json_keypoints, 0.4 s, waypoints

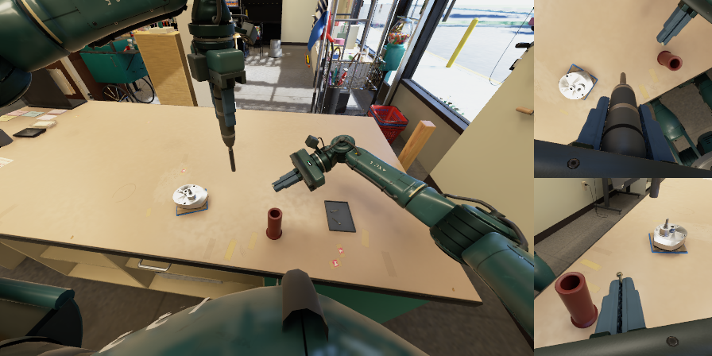R 484 33 119, -40 82 -41, 83 51 20, 2. L 472 149 327, -1 1 -100, -71 -71 0, 32. Base. Camera 111 11 507, 72 10 -69, 14 -99 0
{"right": {"points": [532.5, -65.3, 168.4, 474.8, 27.2, 117.2, 493.1, 38.5, 121.6]}, "left": {"points": [472.3, 148.0, 447.4, 453.3, 130.4, 327.4, 490.0, 167.2, 327.4]}, "base": [0.0, 0.0, 0.000]}

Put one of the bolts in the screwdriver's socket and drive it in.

{"right": {"points": [519.3, -19.9, 156.9, 475.2, 91.2, 141.3, 497.1, 97.8, 142.7]}, "left": {"points": [472.0, 147.7, 448.1, 464.5, 141.4, 328.1, 478.5, 155.7, 328.1]}, "base": [0.0, 0.7, 0.000]}
